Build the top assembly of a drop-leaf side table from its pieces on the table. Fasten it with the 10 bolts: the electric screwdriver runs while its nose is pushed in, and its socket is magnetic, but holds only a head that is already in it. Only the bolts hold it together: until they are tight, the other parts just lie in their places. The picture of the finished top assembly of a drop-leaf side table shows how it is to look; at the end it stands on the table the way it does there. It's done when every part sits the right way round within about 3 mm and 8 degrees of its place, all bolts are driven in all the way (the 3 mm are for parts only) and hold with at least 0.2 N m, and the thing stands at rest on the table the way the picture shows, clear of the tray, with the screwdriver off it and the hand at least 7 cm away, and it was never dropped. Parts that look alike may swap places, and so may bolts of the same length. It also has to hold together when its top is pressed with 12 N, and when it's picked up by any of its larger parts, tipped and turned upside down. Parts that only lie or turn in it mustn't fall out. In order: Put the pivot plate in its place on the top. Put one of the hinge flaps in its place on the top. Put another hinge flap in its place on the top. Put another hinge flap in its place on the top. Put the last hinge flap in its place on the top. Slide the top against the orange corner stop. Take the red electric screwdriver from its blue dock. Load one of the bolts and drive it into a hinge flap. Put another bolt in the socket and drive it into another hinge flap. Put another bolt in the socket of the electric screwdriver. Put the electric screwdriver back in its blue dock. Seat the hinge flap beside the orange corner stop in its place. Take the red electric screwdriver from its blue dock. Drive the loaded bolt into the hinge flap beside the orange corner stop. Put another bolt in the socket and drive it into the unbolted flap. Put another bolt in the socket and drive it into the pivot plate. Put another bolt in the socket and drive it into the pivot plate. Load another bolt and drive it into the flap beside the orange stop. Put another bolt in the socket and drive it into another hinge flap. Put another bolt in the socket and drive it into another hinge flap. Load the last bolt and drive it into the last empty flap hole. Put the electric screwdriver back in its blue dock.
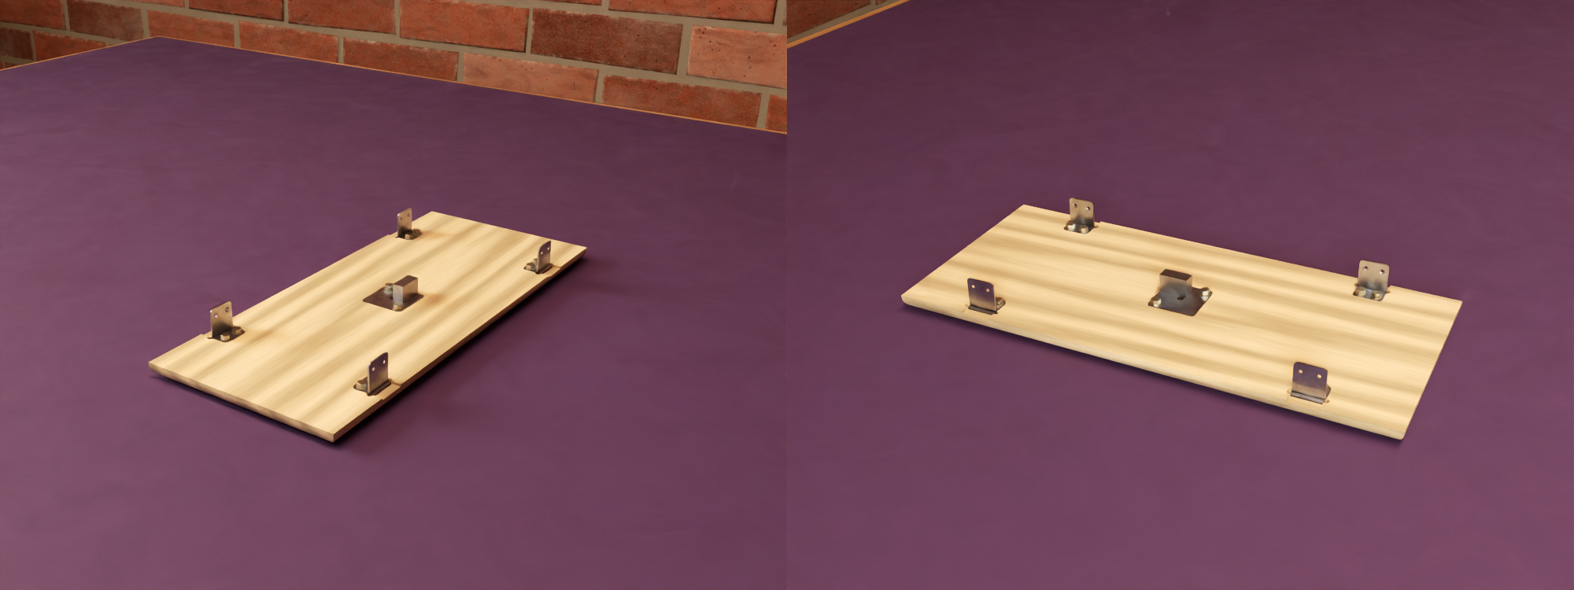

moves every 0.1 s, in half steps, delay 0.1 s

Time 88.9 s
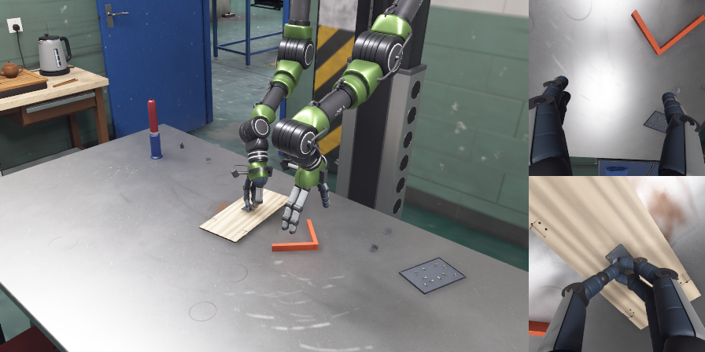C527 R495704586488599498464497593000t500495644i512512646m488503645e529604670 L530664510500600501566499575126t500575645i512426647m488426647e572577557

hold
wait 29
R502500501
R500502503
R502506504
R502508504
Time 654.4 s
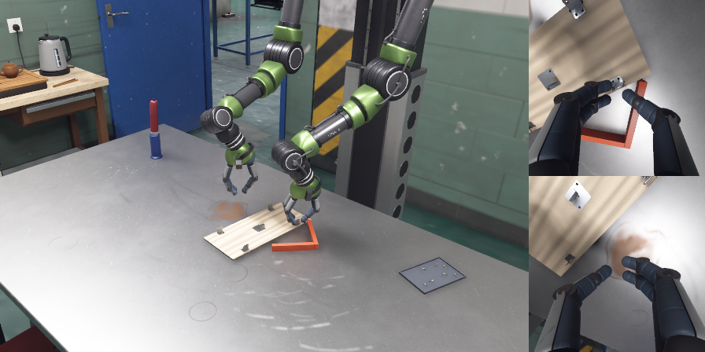C527 R485690589498600495400498491014t500484645i512515646m488515646e518603652 L529703567488598517598510516014t500516646i512485647m488485646e586600583

L502514504
L503514503
L502510501
L502506501
hold
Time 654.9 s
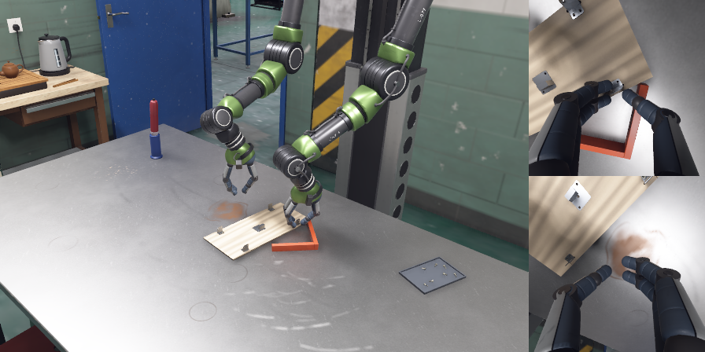C527 R485690589498600495400498491014t500484645i512515646m488515646e518603652 L529705567486597520598511516013t500516646i512485647m488485646e584599582

L502502501
hold
Lm500499501
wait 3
Lm500498501
hold
Lt500495500i500504500m500502501
Li500505500m500504501
Lt500494500i500505500
Lt500494500i500505500m500505500
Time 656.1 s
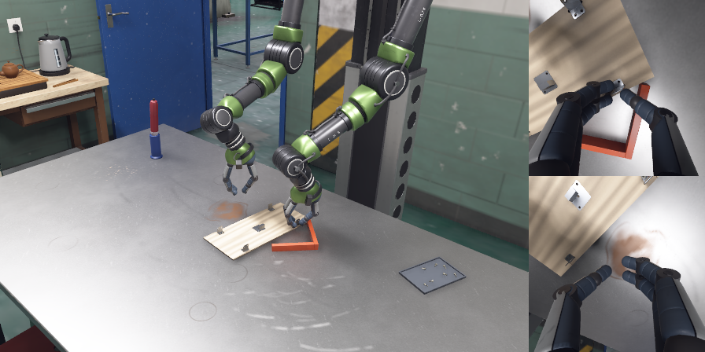C527 R485690589498600495400498491014t500484645i512515646m488515646e518603652 L529705567486597520598511516007t500512646i512488647m488488647e584599582

Lt500494500i500505500m500505500
Lt500495500i500505500m500505500
Li500504500m500505500
Lt500497499i500502499m500501500
Lt500494497i500504498m500502499
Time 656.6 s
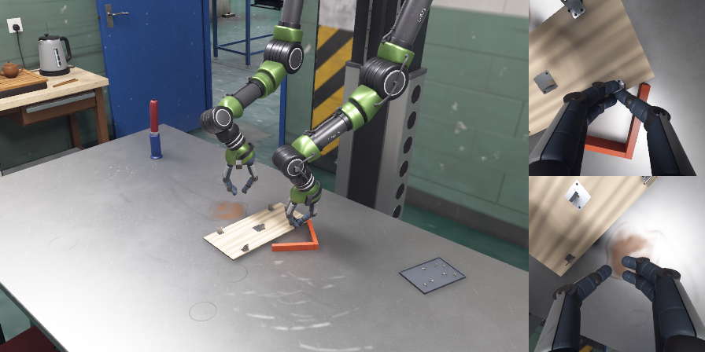C527 R485690589498600495400498491014t500484645i512515646m488515646e518603652 L529705567486597520598511516000t500506646i512494647m488494646e584599582

Lt500492496i500506497m500504498
Li500506497
Lt500494497i500506497m500505498
Li500505498
hold
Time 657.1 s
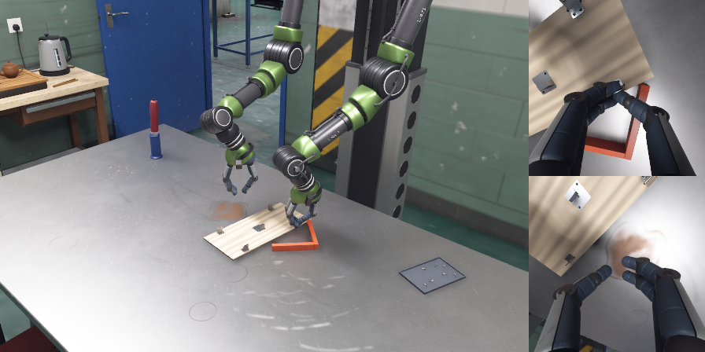C527 R485690589498600495400498491014t500484645i512515646m488515646e518603652 L529706567486597520598511516000t500503644i512496646m488495645e584599582

hold
hold
hold
hold
hold
hold
hold
Li500505498
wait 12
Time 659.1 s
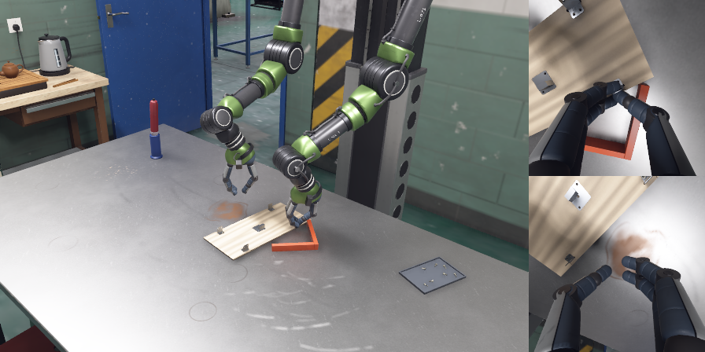C527 R485690589498600495400498491014t500484645i512515646m488515646e518603652 L529706567486597520598511516000t500503644i512496646m488495645e584599582

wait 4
Li500506497
hold
L502496501t500496498
L502488501
L502482501i500505498
L502478501t500494497i500504498
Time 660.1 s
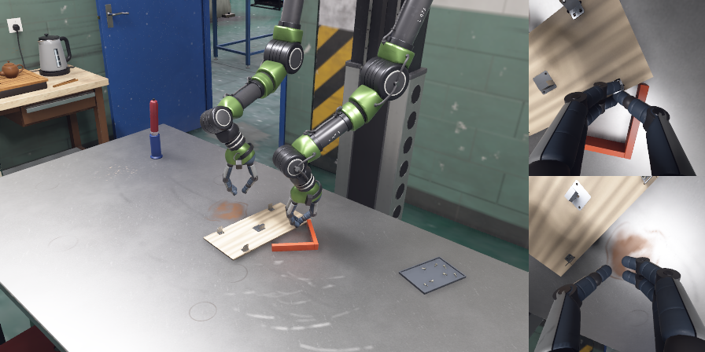C527 R485690589498600495400498491014t500484645i512515646m488515646e518603652 L529705567486597520598511516000t500503644i512497645m488495645e584599582

L502482501
L502488501
hold
hold
hold
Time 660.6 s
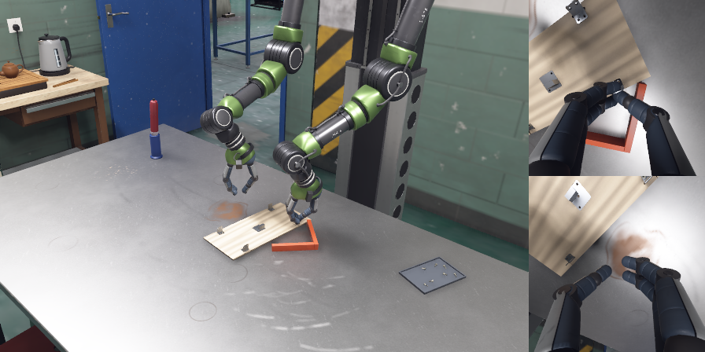C527 R485690589498600495400498491014t500484645i512515646m488515646e518603652 L529702567486597520598511516000t500503644i512496645m488495645e587600583

hold
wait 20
L502500501498500499500
L500502500491496495500
L499506502484494491500
L497508503478492486500
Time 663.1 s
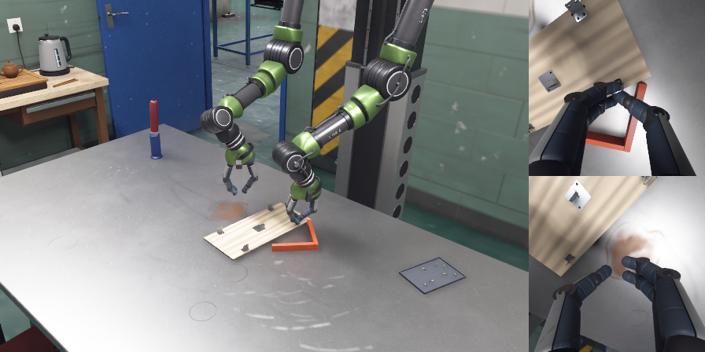C527 R485690589498600495400498491014t500484645i512515646m488515646e518603652 L529703567487598518598510517000t500503644i512496645m488495645e586600583

L496508505478492486500
L499504504482494490500
L499502502490496494500
hold
hold
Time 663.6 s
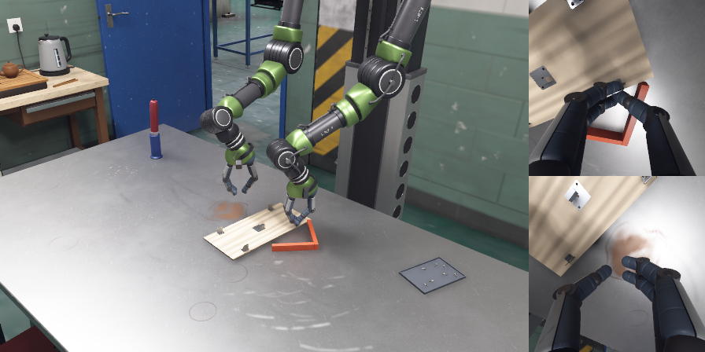C527 R484690589498600495400498491014t500484645i512515646m488515646e518603652 L528704567494600506598505520000t500503644i512496645m488495645e583599584

hold
hold
hold
L502498501
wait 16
L502500501502498501500
L504502501504498501500
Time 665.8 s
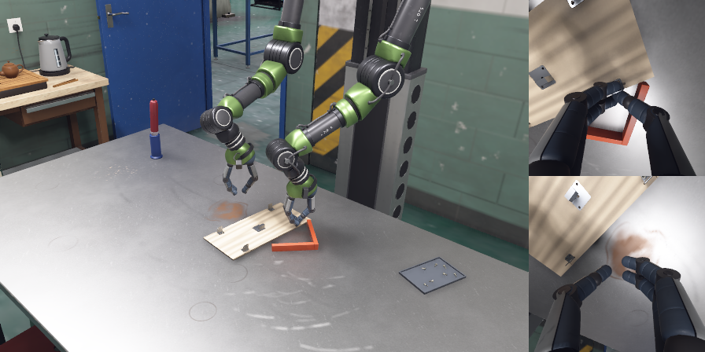C527 R485690589498600495400498491014t500484645i512515646m488515646e518603652 L528704567495600505598504520000t500503644i512496645m488495645e582599584

L504502501504496501500
L504504501
hold
hold
hold
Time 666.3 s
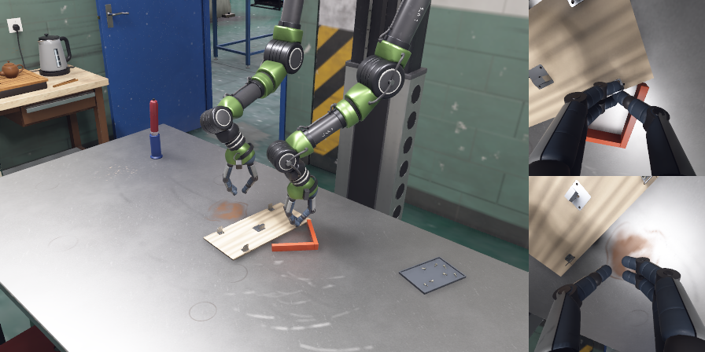C527 R485690589498600495400498491014t500484645i512515646m488515646e518603652 L529705567494600507597504522000t500503644i512496645m488495645e582599583

hold
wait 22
L500500500
hold
hold
L502500501
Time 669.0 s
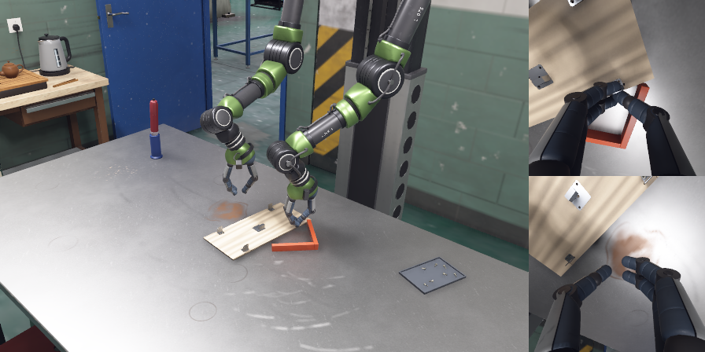C527 R485690589498600495400498491014t500484645i512515646m488515646e518603652 L529705567494600507597504522000t500503644i512497645m488495645e581598583

L503500503
hold
L505500504
L503500503504500498500
L502500501507500498500
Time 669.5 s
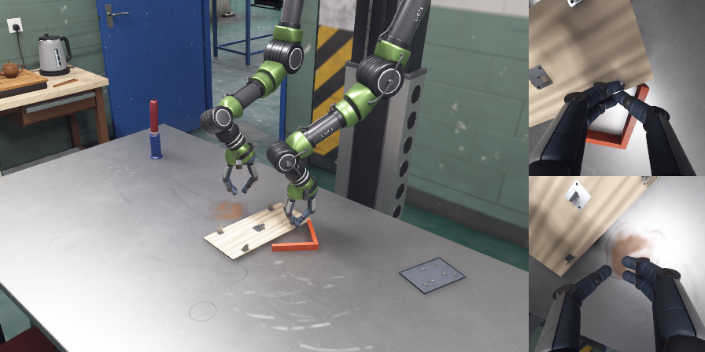C527 R485690589498600495400498491014t500484645i512515646m488515646e518603652 L529705568494600507597504522000t500503644i512497645m488495645e581598583

L500502500511502496500
L500502497512504495500
L501502498511504496500
L501500498508502499500
hold
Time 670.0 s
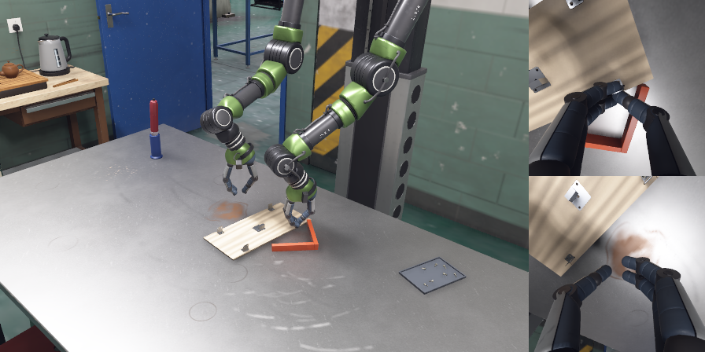C527 R485690589498600495400498491014t500484645i512515646m488515646e518603652 L529706567497599514598500521000t500502644i512497645m488495645e576596580

hold
hold
hold
hold
hold
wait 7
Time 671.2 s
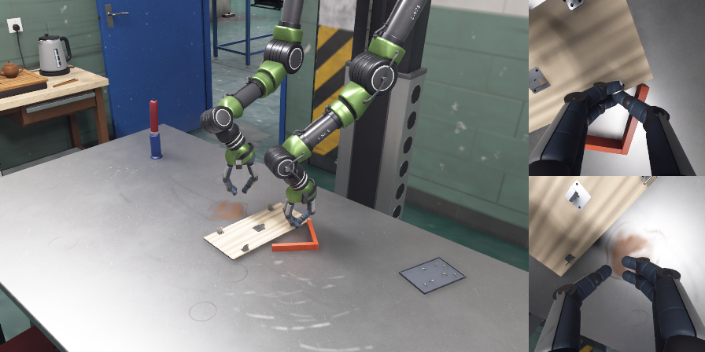C527 R485690589498600495400498491014t500484645i512515646m488515646e518603652 L529706567496599516598500521000t500502644i512497645m488495645e576596580

hold
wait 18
Lt500496498i500503499m500503499
Lt500502500i500499500m500499500
Lt500507501i500495501m500496501
Lt500508502i500493501m500494501
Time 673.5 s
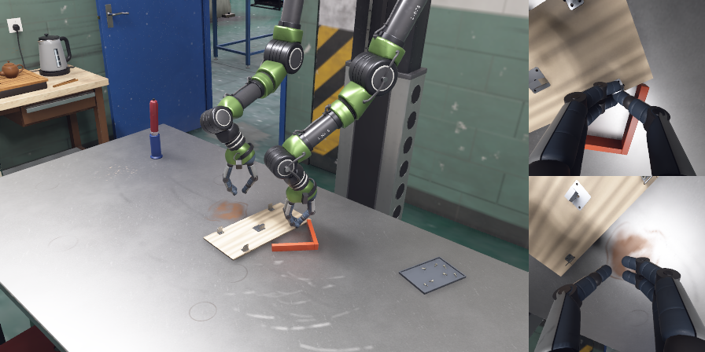C527 R485690589498600495400498491014t500484645i512515646m488515646e518603652 L529706567496599516598500521000t500504644i512496646m488495645e576596580

Lt500508502i500493501
Lt500504501i500497501m500495502
L502496501t500504500i500497500m500493502
L503494500t500502500i500499500
L503490500t500505500i500496500m500489502
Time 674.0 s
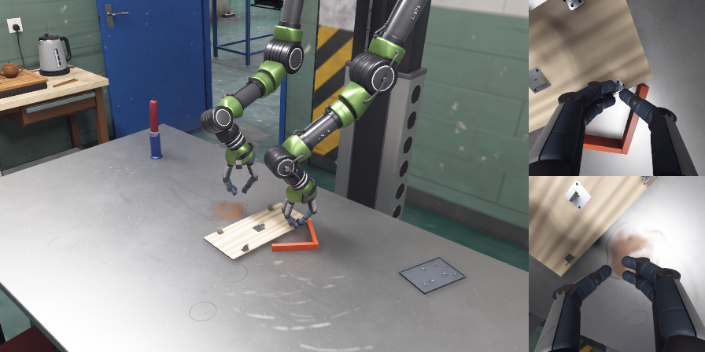C527 R485690589498600495400498491014t500484645i512515646m488515646e518603652 L529705567496599516598500521005t500512645i512489647m488491646e576596580

L503484500t500501500i500499500m500492502
L502476501t500508500i500492500m500490500
L502466501t500506500m500496499
L503468503m500498499
hold
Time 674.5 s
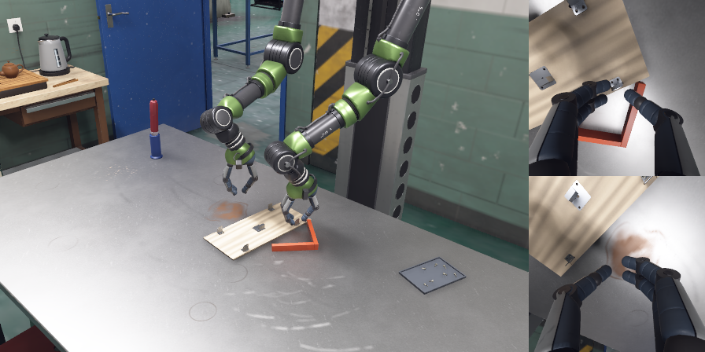C527 R485690589498600495400498491014t500484645i512515646m488515646e518603652 L529701567496599516598500521022t500520646i512482647m488480647e580598581

L502490501
hold
hold
hold
L502498501
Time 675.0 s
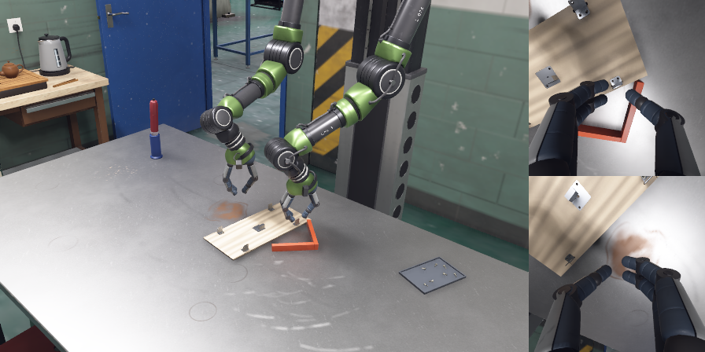C527 R485691589498600495400498491014t500484645i512515646m488515646e518603652 L529700567496599516598500521024t500521646i512480647m488480647e582598582

hold
hold
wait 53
R496494507500504500500t500498500i500501500m500502500 L502496501
R483482523500512500500 L502488501
R468468544500524500500t500497500i500502500m500503500 L502480501
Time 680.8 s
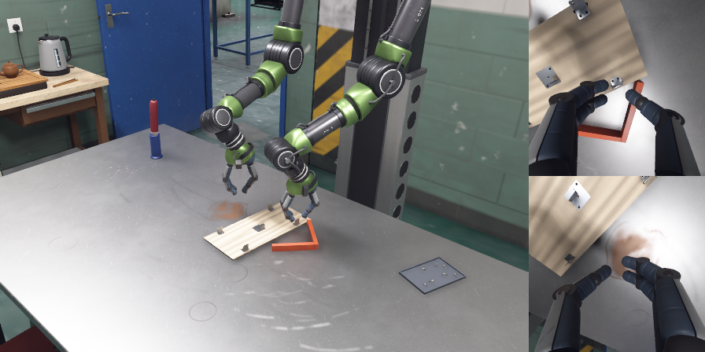C527 R484690589498600496400498492015t500483645i512516646m488515646e518603652 L529699567496599516598500521024t500521646i512480647m488480647e582598582

R452456562500534500500i500502500 L503472500
R444448575500540500500t500497500i500503500m500503500 L504474501
R436442582500546500500t500498500
R432442586501548498500t500497500i500503500m500503500
R426442590501550498500
